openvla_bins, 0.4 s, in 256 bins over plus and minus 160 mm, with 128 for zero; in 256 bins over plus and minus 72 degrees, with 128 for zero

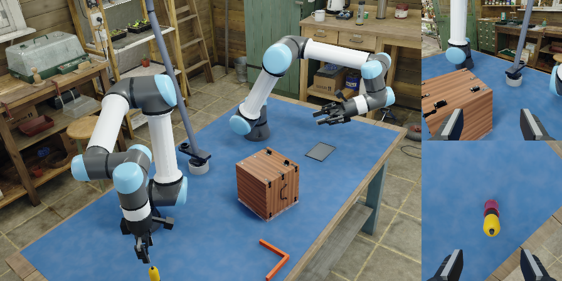R -190 324 1168, 10 84 54, 1 54 -84, 61. L 456 -96 1644, -93 30 21, 2 -55 84, 60. Camera 1183, -10 -84 -54

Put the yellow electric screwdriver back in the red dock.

done
